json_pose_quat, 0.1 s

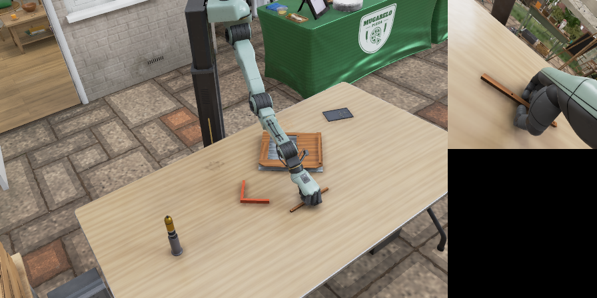R 368 -723 -2, 0 0 -100, 59 -81 0, 8, tips 22 37 129, 24 75 130, 7 52 90, -14 48 80. Base. Camera 161 -1965 1331, -9 77 -63, 99 4 -10
{"arm": {"position": [0.368, -0.723, -0.002], "rotation": [0.001, -0.951, -0.308, 0.001], "gripper": 0.008, "thumb": [0.022, 0.037, 0.129], "index": [0.024, 0.075, 0.130], "middle": [0.007, 0.052, 0.090], "ring": [-0.014, 0.048, 0.080]}, "base": [0.000, 0.000, 0.000]}

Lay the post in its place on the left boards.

{"arm": {"position": [0.368, -0.723, -0.003], "thumb": [0.022, 0.036, 0.129], "index": [0.023, 0.076, 0.131]}}
